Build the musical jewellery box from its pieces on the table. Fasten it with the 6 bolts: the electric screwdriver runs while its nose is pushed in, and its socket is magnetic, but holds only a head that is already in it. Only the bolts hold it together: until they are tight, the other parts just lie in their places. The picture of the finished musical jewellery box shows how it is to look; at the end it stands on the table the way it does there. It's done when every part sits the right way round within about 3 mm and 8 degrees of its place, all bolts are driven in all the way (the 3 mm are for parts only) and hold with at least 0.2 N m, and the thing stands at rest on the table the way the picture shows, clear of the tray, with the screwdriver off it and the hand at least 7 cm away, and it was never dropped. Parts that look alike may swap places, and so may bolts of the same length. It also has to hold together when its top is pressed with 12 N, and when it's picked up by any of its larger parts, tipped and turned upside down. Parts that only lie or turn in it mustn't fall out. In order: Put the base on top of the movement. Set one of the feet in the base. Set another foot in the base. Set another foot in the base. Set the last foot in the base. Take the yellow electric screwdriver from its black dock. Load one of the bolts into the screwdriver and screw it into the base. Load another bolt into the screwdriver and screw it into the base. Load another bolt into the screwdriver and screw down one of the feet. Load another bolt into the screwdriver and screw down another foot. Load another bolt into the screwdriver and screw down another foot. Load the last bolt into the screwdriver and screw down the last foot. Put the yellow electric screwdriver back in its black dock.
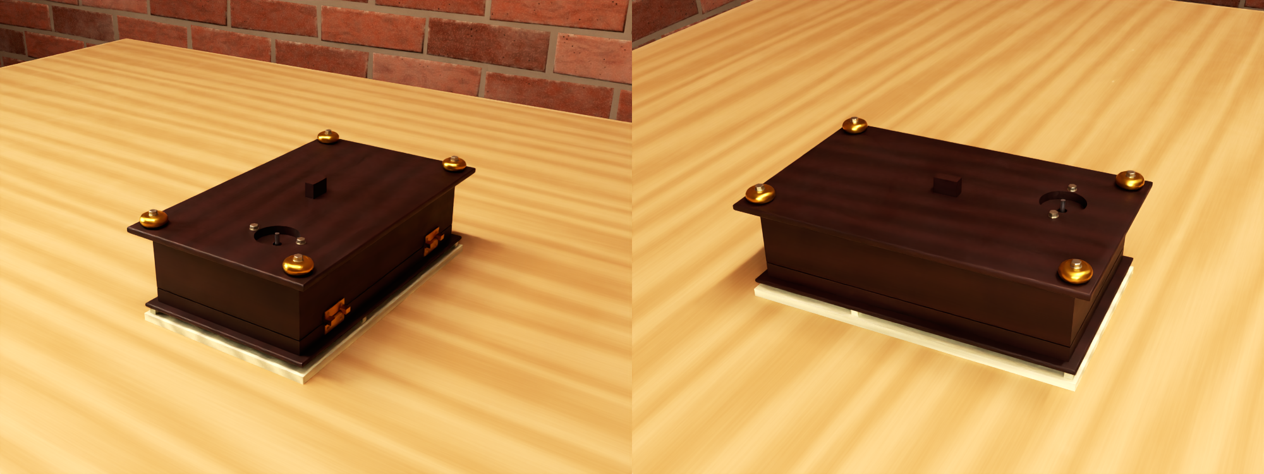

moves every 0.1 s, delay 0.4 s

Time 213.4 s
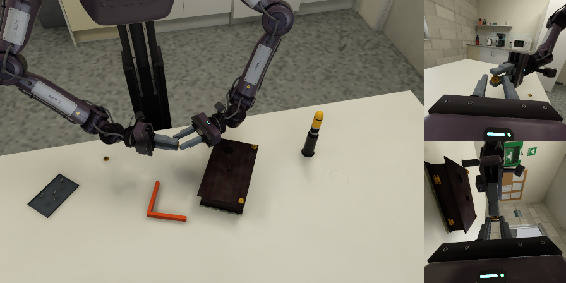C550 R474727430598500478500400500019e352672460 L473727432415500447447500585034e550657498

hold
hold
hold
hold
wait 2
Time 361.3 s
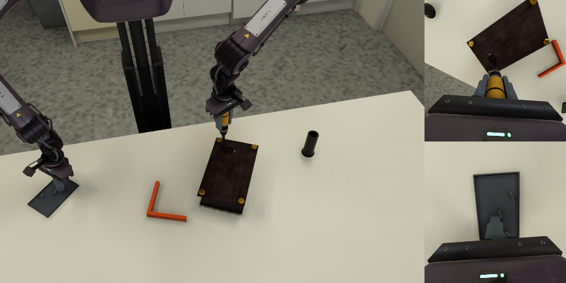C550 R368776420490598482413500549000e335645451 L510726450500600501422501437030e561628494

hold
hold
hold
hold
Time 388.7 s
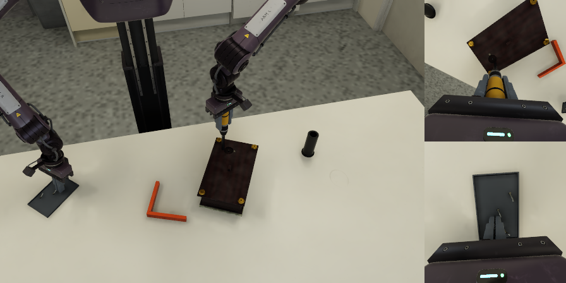C550 R368776420490598482413500549002e335645451 L510726450500600501422501437030e561628494

R500494500
R500496500
hold
hold
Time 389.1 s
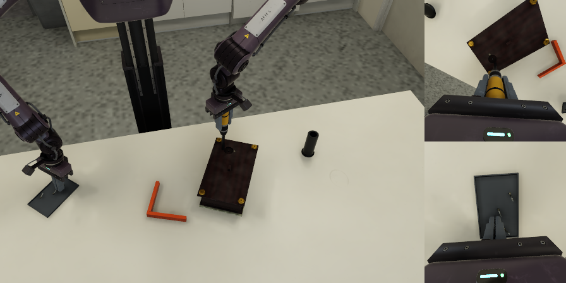C550 R368773420490598482413500549002e333644451 L510726450500600501422501437030e561628494

hold
hold
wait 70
R501494501 L501500502
R501487501500501499500 L500493502
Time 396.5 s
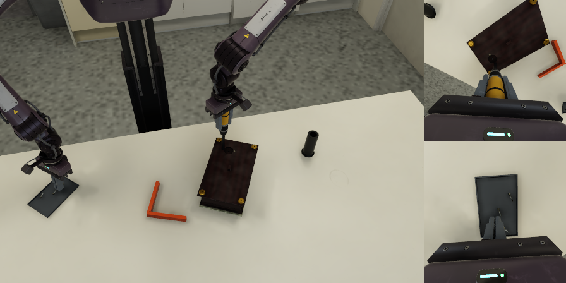C550 R368773420490598482413500549002e333643451 L510726450500600501422501437030e561628494

R503479501500504497500 L499483501
R506471501500507494500 L498474500500501501500
R512466501501513488500 L490472494500506503500
R520465501502520483500 L479475486500511507500
R530470499503523481500 L471481479500516510500
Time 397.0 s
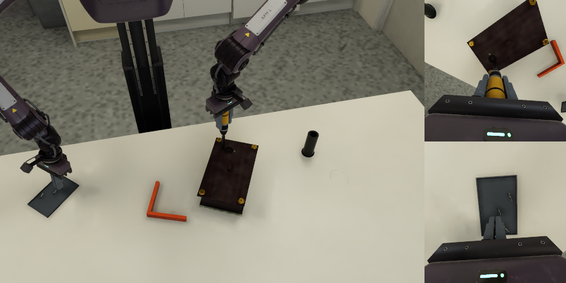C550 R369769420491598482414501550002e330640453 L510724450500600501423500437030e561627495

R537477497505523481500 L468487475499519512500
R543484497507522481500e502500496 L466492474498520513500e489500479
R545488498508522481500 L466494474496520513500
R547492498509522481500 L465496475495520513500
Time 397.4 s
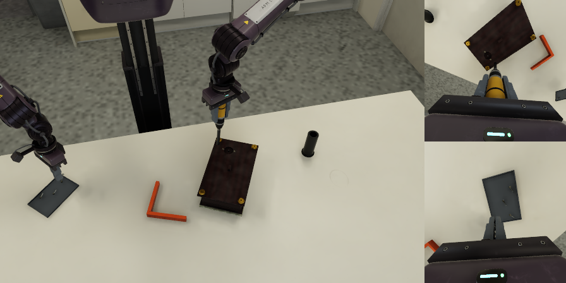C550 R376754420507599484430516570002e323633459 L504712445492600501416494447030e560624491

R547495499510522482500 L464497475495520514500
R546497499512521482500 L465499475494519514500
R546499498513520482500 L465501475492519514500
R544502498512517485500 L464502476491518514500
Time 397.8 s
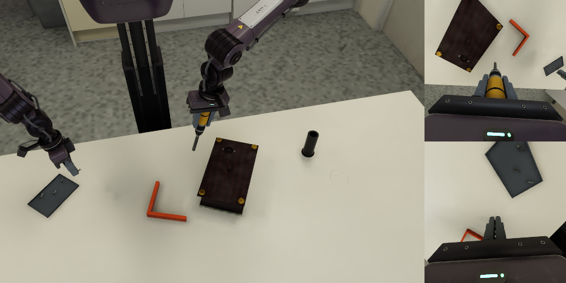C550 R395747418531595489464522591002e324635457 L488709433474596503406475476030e555625482

R540505499510513488500e520518489 L464503477491517513500
R532508499506508493500 L467508482492514511500
R524510500503503497500 L470513487494510508500
R517509500 L478513494497505504500
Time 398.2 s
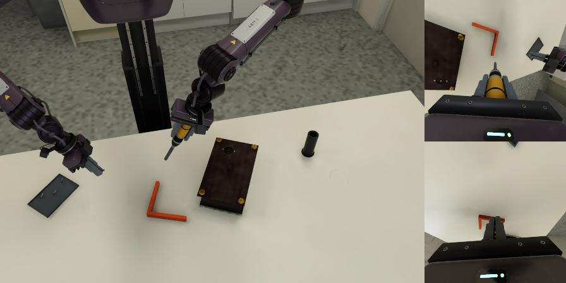C550 R416747417552585493499508600002e330643454 L472710421455589504411455508030e547629474

R511507500 L487511500
R505504501 L495507502
hold
hold
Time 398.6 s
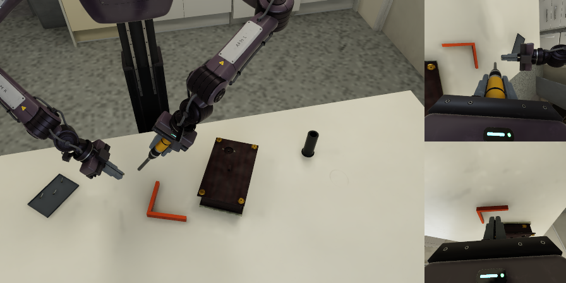C550 R429751416560580495510499600002e337648451 L458715413443582506422444529030e538634467

R500499501
hold
hold
hold
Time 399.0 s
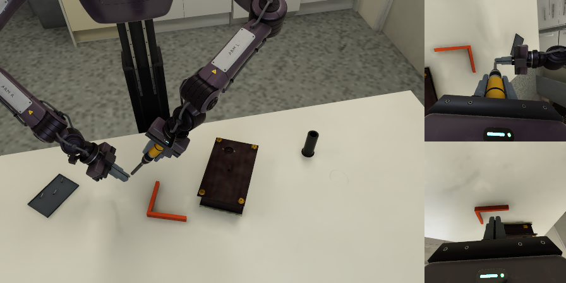C550 R431752416559580495510499600002e338649451 L455717413443582506422444529030e537635466

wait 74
L500499502
L498501502
L497504502
L497505502
L497505502
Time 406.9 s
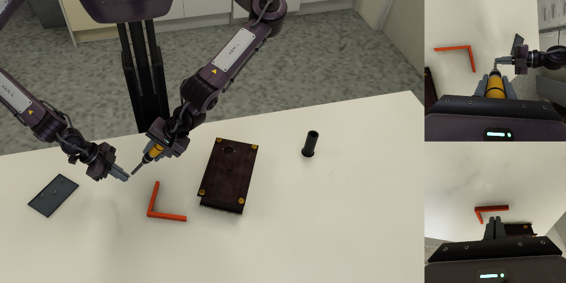C550 R431752416559580495510499600002e338649450 L455718413443582506422444529030e537635466

L497504502
L497503502
L498502502
L499501502
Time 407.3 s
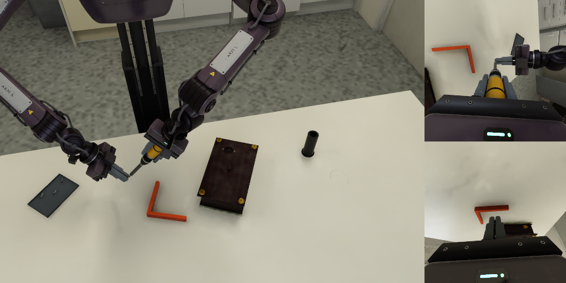C550 R431752416559580495510499600002e338649450 L454720413443582506422444529030e536636466

L499500502
L500500501
L500500500
hold
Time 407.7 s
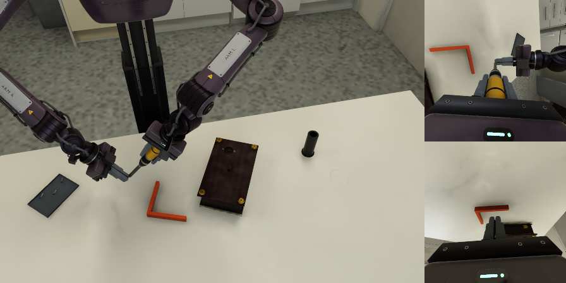C550 R431752416559580495510499600002e338649450 L453722413443582506422444529030e535637466

L501500502
L502500503
L501500504
L500499504
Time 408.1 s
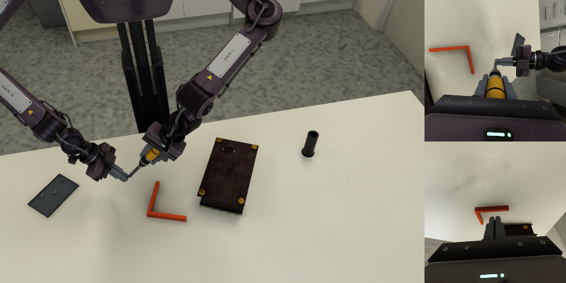C550 R431752416559581495510499600002e338649450 L452722413443582506422444529030e534637465

L498498503
hold
L498498500
R501498501
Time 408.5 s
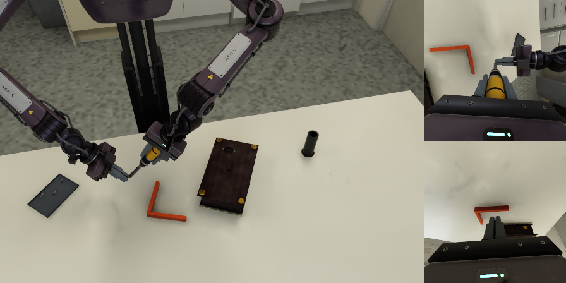C550 R431752416559581495510499600002e338649450 L453722414443582505422444529030e535637466

L499500501
L500501502501498500500
L500501502503494500500
L500501502509487499500
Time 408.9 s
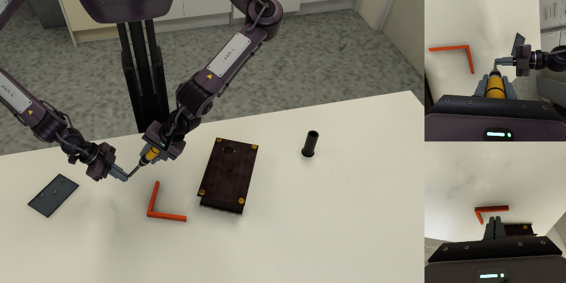C550 R431752416559581495510499600002e338649450 L452722413443582506422444529030e535637465

L500500501515478498500
L500500501519472498500
L500501502521469498500
L500500502521469498500
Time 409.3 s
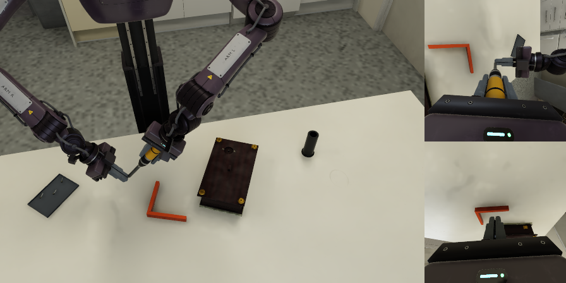C550 R431752416559581495510499600002e338649450 L452722414443582506420443517030e535638466

L500500501521470498500e495506500
L500499501520472498500
L500499502518475498500
L500499502510485499500
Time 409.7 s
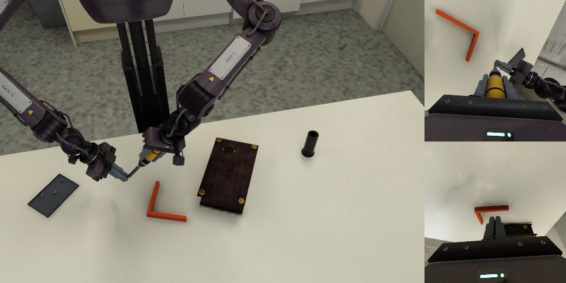C550 R431752416559580495509499600000e338649450 L452722414443582505423449463030e534643468

L500499502499501500500
L501498501494509501500
L501499501496507501500
L500499501498503500500
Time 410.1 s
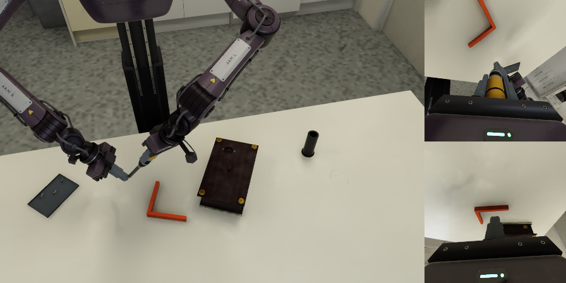C550 R431752416559580495510499600000e339649450 L452722414443582505441464427030e533645469

hold
hold
L500498502500500501500
L501498502500500500500
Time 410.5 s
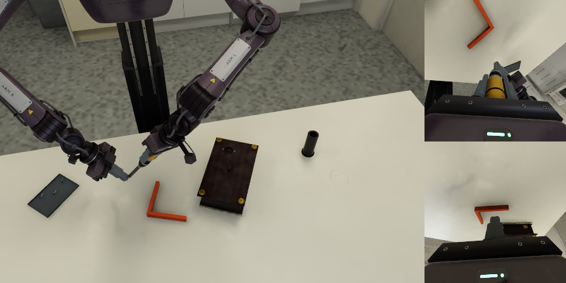C550 R431752416559580495510499600000e338649450 L452722414444582506435460435030e533644468

hold
hold
R500499501 L500499501500500501500
hold
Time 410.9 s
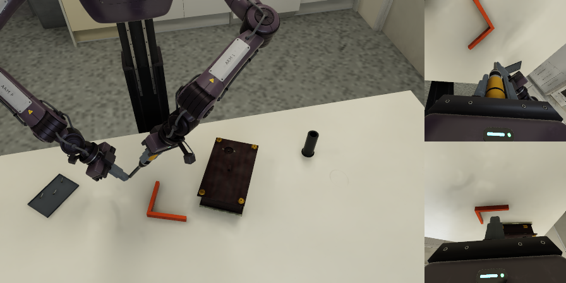C550 R431752416559580495510499600000e338649450 L452723414445583506434461436030e533644468

hold
hold
hold
hold
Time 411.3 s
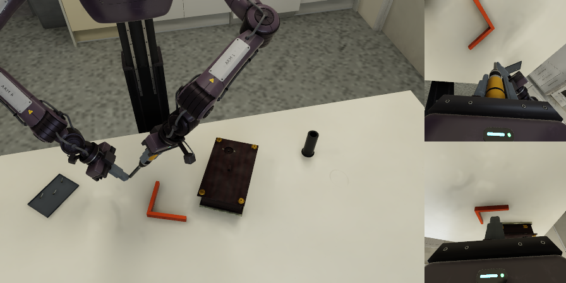C550 R431752416559580495510499600000e338649450 L452723414444583506434461436030e533644468

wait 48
R501500501500500500514
R501500501500500500511
R500499501
hold
hold
hold
R498498502 L503496501
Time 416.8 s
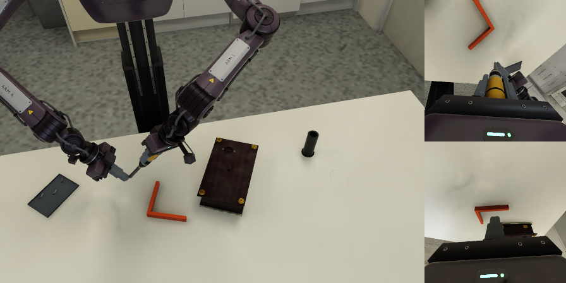C550 R431752415559580495510499600000e338649450 L452723414445583506434461436030e533644468

R492494502 L507491501
R484489503499499501500 L512484504500500499500
R476486504497496502500 L521480511499500497500
R466487504494491505500 L529479517499500495500
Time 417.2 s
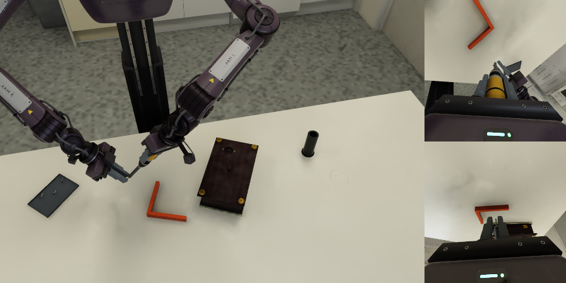C550 R431752415559580495510499600011e338649451 L452723414444583506435460436030e533644468

R457491505490482510500 L534482525499500491500
R452495504487475514500 L536485531499500488500
R450497503486471515500 L537488533499500487500
R450499504487470515500 L537490533499501487500
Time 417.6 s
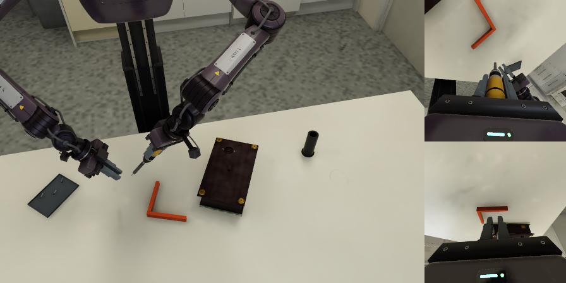C550 R422747416557582495505503600011e331643454 L459716416447585505433462436030e541640472

R449502504489469516500 L537491534499501487500e519478517
R450506504491468516500 L537492535499500487500e519473517
R451510503493468515500e500492497 L537494536499500487500e517472517
R453516504495468515500 L536496536499500487500e514474517
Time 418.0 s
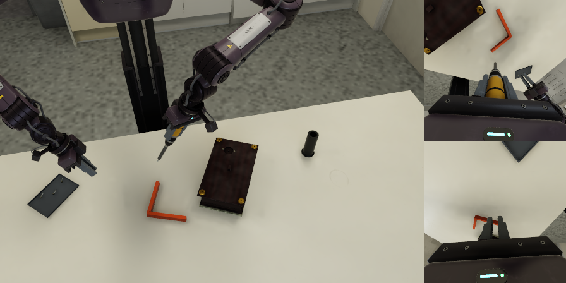C550 R400745418541591497465519592011e324634457 L475710429464593503427474436030e552634481

R458524503496467515500 L536497535499500487500e511475517
R467532503498469513500 L534500534499500488500e509478516
R479536502499477510500 L529507529499500492500
R489534502499485507500 L521514522500500495500
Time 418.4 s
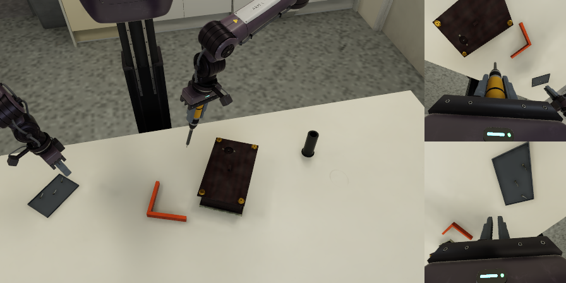C550 R378749419519598499422516560011e323630457 L491707445483599501423488437030e560622490

R496526501 L511516512e501503504
R498521501500498501500e514512492 L504517505
R499515501 L501513501e498504496
R501509500e509506496 L500508501
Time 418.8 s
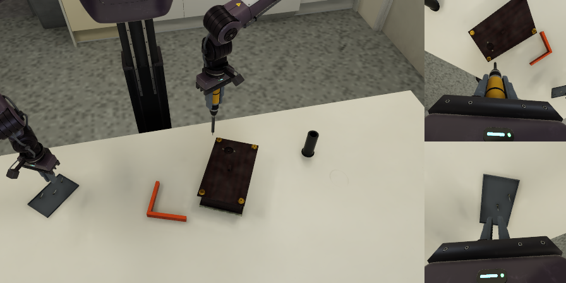C550 R365764420502600501403502524011e330637451 L505709458498600499423498437030e564617499

R500504502 L500503502e499505498
Re505499498
Le499503499
Re504499499
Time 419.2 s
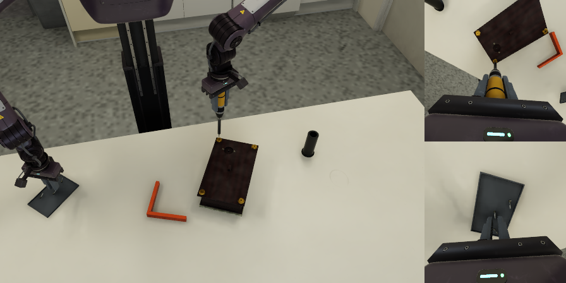C550 R364773420500600501402500519011e333642449 L507717460500600500422500437030e563618498

Le499503499
Re504499498
Le499504499
hold
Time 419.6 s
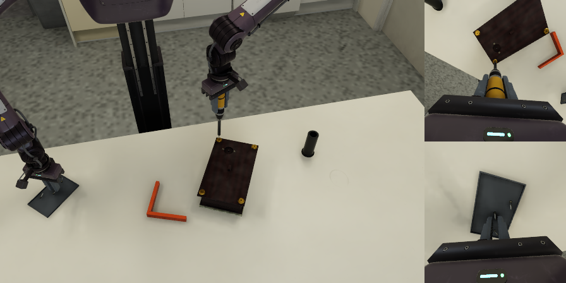C550 R364774420500600501402500520011e333642449 L507717460499600500422499437030e563618498

hold
hold
R500499501
hold
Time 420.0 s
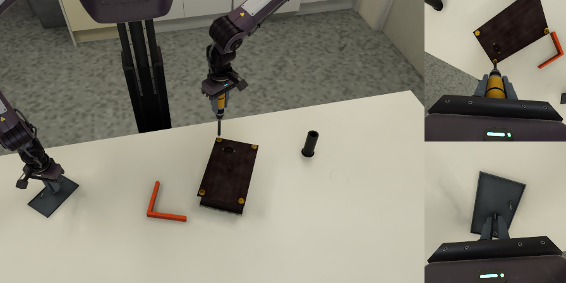C550 R364773419500600501402500520011e334641449 L507717460500600500422499437030e563618498

L500499501
hold
hold
hold
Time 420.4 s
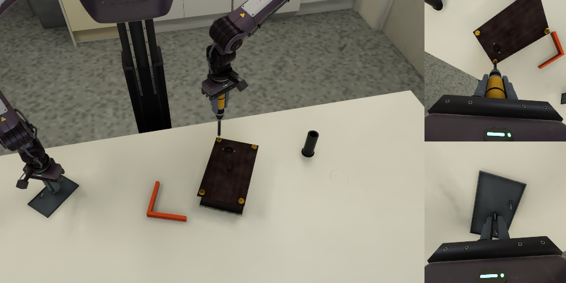C550 R364773420500600501402500520011e334641449 L507717460499600500422499437030e563618498

hold
hold
hold
hold
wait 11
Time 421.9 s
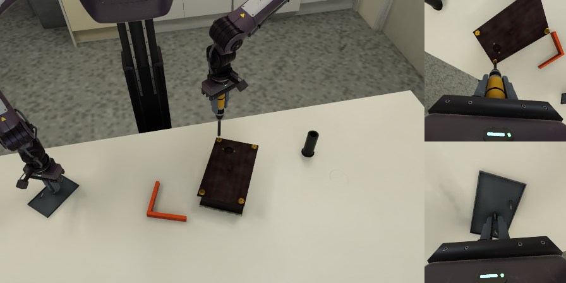C550 R364773420500600501402500520011e334641449 L507717460499600500422499437030e563618498

hold
hold
hold
hold
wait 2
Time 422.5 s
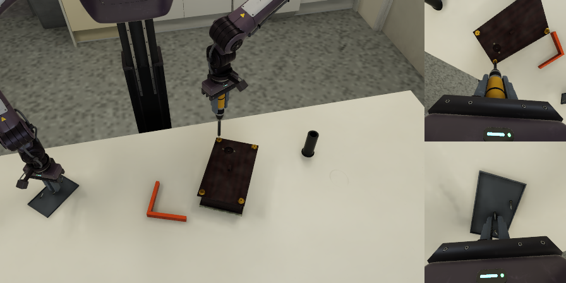C550 R364773420500600501402500520011e334641449 L507717460499600500422499437030e563618498

hold
hold
hold
hold
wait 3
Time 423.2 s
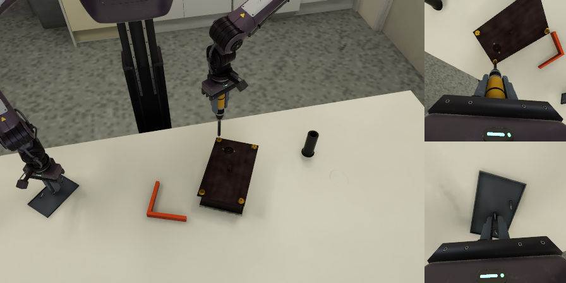C550 R364773420500600501402500520011e334641449 L507717460499600500422499437030e563618498

hold
hold
hold
hold
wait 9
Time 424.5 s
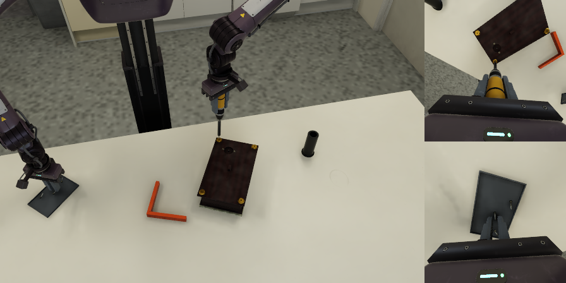C550 R364773420500600501402500520011e334641449 L507717460499600500422499437030e563618498

hold
hold
hold
hold
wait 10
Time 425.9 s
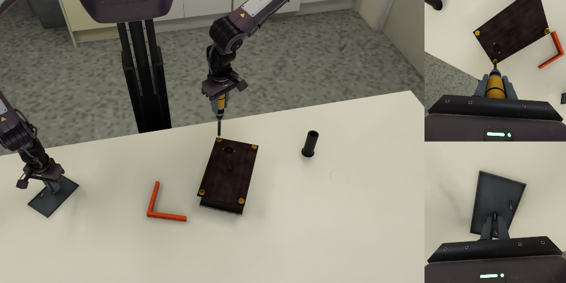C550 R364773420500600501402500520011e334641449 L507717460499600500422499437030e563618498

hold
hold
hold
hold
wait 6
